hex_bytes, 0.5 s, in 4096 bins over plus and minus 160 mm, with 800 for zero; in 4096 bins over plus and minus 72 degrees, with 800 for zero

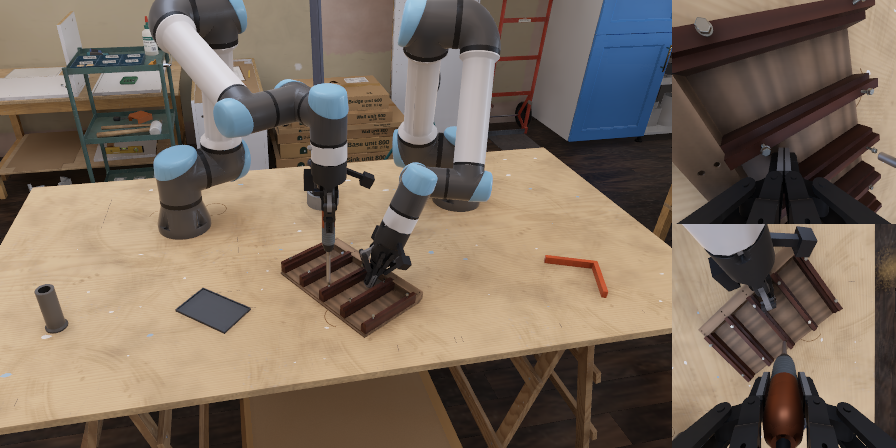R -8 632 1029, 1 100 1, 3 1 -100, 30. L 97 822 1068, -37 92 -15, -86 -40 -33, 0. Camera 1615, 1 53 85, 100 -1 0

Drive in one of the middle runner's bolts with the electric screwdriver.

7FF814858800800800C3B800800800800800800FFF
